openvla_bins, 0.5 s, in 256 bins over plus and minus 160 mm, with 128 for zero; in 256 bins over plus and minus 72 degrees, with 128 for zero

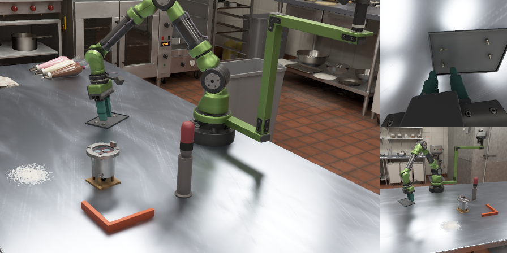R -303 -39 1760, 10 94 31, 29 -33 90, 26. Camera 657, 6 -93 -36

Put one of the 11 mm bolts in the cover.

129 134 130 128 129 128 35
